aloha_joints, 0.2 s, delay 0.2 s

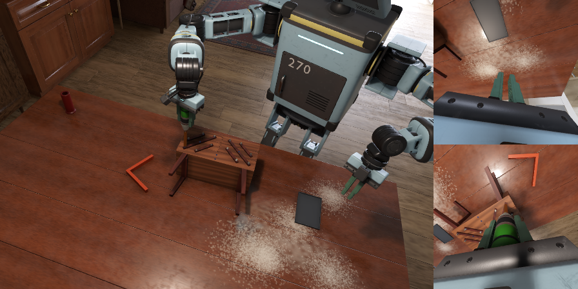R joints 95 37 -81 80 -94 96 39, 537 -241 295, -1 -1 -100, 6 -100 1, 37. L joints 104 74 -104 127 -109 67 -133, 406 329 252, 34 -5 -94, 17 98 1, 12. Torso joints 511. Base. Camera 1142 270 1019, -59 -36 -73, -60 79 9
[1.812, 1.293, -1.819, 2.211, -1.909, 1.172, -2.325, 0.11, 1.653, 0.639, -1.417, 1.399, -1.647, 1.673, 0.688, 0.34, 0.511, 0.000, 0.000, 0.000]

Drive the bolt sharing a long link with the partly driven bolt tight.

[1.811, 1.292, -1.820, 2.210, -1.910, 1.171, -2.324, 0.11, 1.651, 0.634, -1.420, 1.392, -1.648, 1.670, 0.572, 0.00, 0.511, 0.000, 0.000, 0.000]
